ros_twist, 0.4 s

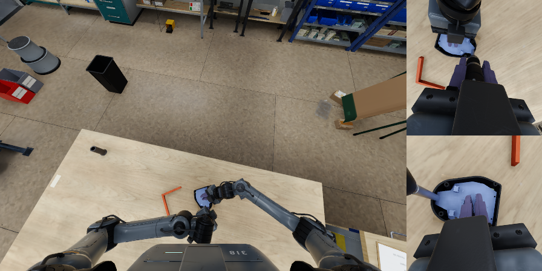R 166 -3 51, -18 61 -78, 79 56 26, 8. L 97 -28 189, 11 -14 -98, -82 -57 -1, 32. Base. Head 0 69. Camera 216 0 970, 36 0 -93, 0 -100 0

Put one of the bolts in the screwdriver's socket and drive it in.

right_twist: {linear: {x: 0.000, y: 0.000, z: 0.000}, angular: {x: 0.00, y: 0.00, z: 0.00}}
right_gripper: {position: 0.009}
left_twist: {linear: {x: -0.001, y: 0.000, z: 0.000}, angular: {x: 0.00, y: 0.00, z: 0.00}}
left_gripper: {position: 0.000}
cmd_vel: {linear: {x: 0.000, y: 0.000}, angular: {z: 0.000}}
head: {pan: 0.00, tilt: 0.00}
